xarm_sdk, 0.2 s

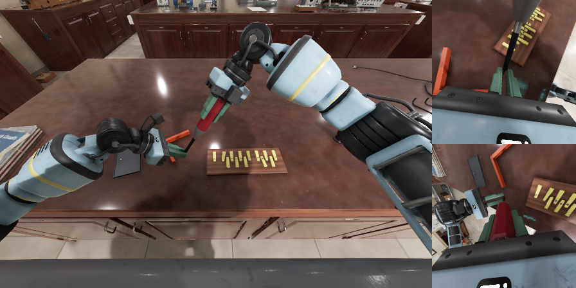R 552 18 223, -22 54 -81, 31 -75 -58, 33. L 513 119 91, 27 -65 -71, -92 -38 0, 10. Base. Head 0 50. Camera 205 0 506, 64 0 -77, 0 -100 0
right.set_servo_cartesian([552.0, 18.1, 222.8, -144.5, -0.2, 22.1])
right.set_gripper_position(257)
left.set_servo_cartesian([512.9, 119.0, 90.7, 179.8, -44.4, -67.4])
left.set_gripper_position(77)
base.move(0.0, 0.0, 0.0)
head.move(-0.1, 50.0)

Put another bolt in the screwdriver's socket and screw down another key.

right.set_servo_cartesian([552.1, 15.0, 225.7, -143.8, -0.2, 22.1])
right.set_gripper_position(0)
left.set_servo_cartesian([511.8, 117.1, 88.6, 180.1, -44.9, -67.6])
left.set_gripper_position(128)
